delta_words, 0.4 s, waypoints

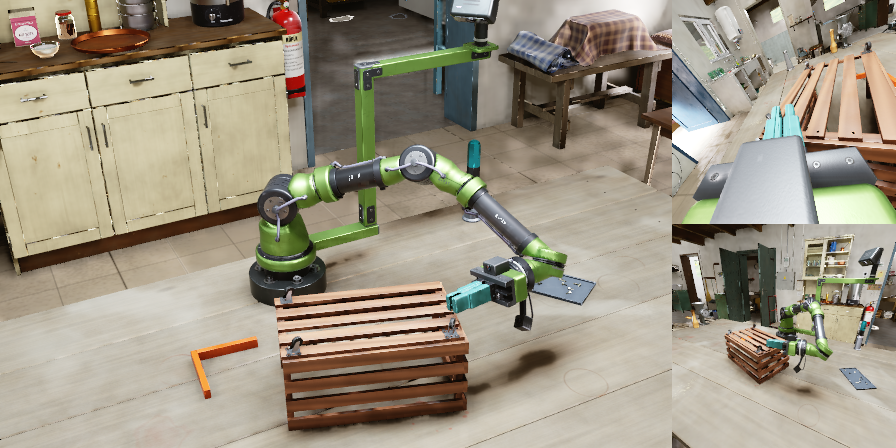R 175 799 1234, -84 2 -54, -52 20 83, 6. Camera 981, -2 46 89, 100 4 0

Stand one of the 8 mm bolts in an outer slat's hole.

R left 1 down 8 away 1 close 6
